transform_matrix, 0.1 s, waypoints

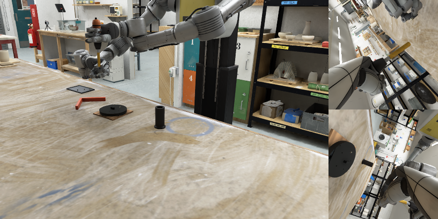R 652 -134 179, 69 69 -22, -68 72 13, 0, tips 19 45 122, 20 56 123, 7 49 67, -11 47 60. L 730 -58 348, 93 37 -7, -37 93 5, 0, tips 22 -64 115, 22 -41 73, 6 -40 73, -10 -36 66. Base. Camera 1307 857 457, -69 -63 -35, -67 74 1
right matrix: -0.249 -0.680 0.690 0.652 -0.060 0.722 0.689 -0.134 -0.967 0.130 -0.221 0.179; gripper: 0.000; thumb: 0.019 0.045 0.122; index: 0.020 0.056 0.123; middle: 0.007 0.049 0.067; ring: -0.011 0.047 0.060
left matrix: -0.085 -0.368 0.926 0.730 0.022 0.928 0.371 -0.058 -0.996 0.052 -0.071 0.348; gripper: 0.000; thumb: 0.022 -0.064 0.115; index: 0.022 -0.041 0.073; middle: 0.006 -0.040 0.073; ring: -0.010 -0.036 0.066
base: 0.000 0.000 0.000

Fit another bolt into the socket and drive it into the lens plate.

right matrix: -0.209 -0.760 0.616 0.630 -0.104 0.643 0.759 -0.120 -0.972 0.095 -0.214 0.165; thumb: 0.020 0.051 0.119; index: 0.020 0.051 0.120; middle: 0.007 0.048 0.068
left matrix: -0.090 -0.374 0.923 0.730 0.023 0.926 0.377 -0.058 -0.996 0.055 -0.075 0.349; thumb: 0.024 -0.071 0.111; index: 0.022 -0.049 0.059; middle: 0.005 -0.049 0.063; ring: -0.011 -0.046 0.059
base: 0.000 -0.001 0.000
